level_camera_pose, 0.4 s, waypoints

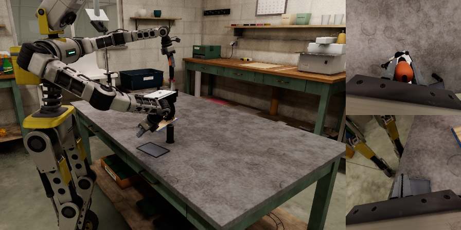R -164 495 1157, -57 76 31, 47 -1 89, 2. L -3 213 1626, 25 96 9, 34 0 -94, 34. Base. Camera 1336, 0 32 95, 100 0 0
R459624539443576531547499589002 L499553656525596509534500406034 B500500500

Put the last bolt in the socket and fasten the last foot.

R459622540450558565579499562000 L499555656524597508533500406024
